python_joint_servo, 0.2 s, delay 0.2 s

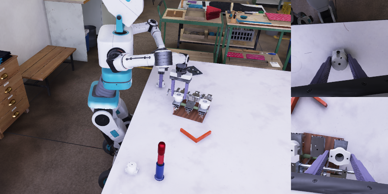R joints 116 36 -124 108 -75 68 0, 436 -174 126, 0 0 -100, -89 47 0, 72. L joints 88 41 -112 120 -102 71 -109, 359 157 17, 0 0 -100, 16 99 0, 52. Torso joints 327. Base. Camera 127 -1575 1041, 6 83 -55, 100 -5 2
right.servo_j([2.022, 0.636, -2.161, 1.886, -1.308, 1.184, 0.003])
right.gripper.move(0.072)
left.servo_j([1.543, 0.723, -1.947, 2.088, -1.787, 1.238, -1.903])
left.gripper.move(0.052)
torso.move(0.327)
base.move(0.000, 0.000, 0.000)

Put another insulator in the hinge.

right.servo_j([2.067, 0.655, -2.126, 1.889, -1.264, 1.235, -0.015])
left.servo_j([1.600, 0.749, -1.884, 2.107, -1.675, 1.278, -1.934])
left.gripper.move(0.042)
